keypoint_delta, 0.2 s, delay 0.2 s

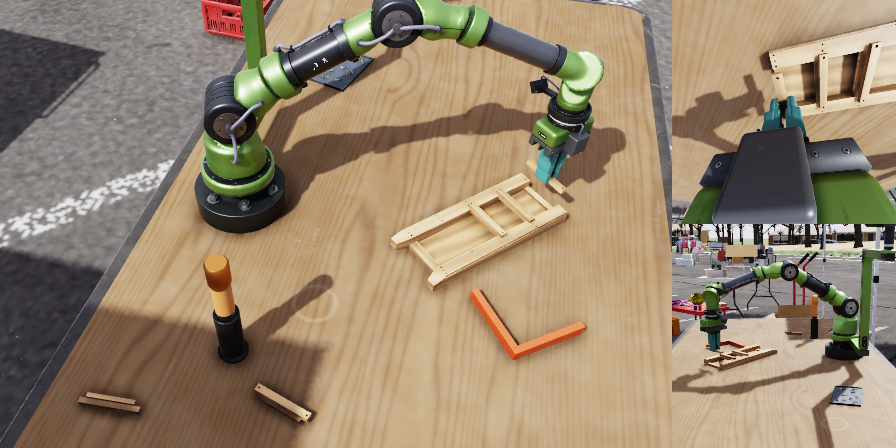R 396 808 863, 0 100 0, -86 -1 -52, 10. Camera 888, 1 74 67, 100 -1 0

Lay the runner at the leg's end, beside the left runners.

R504535500495500499503500503
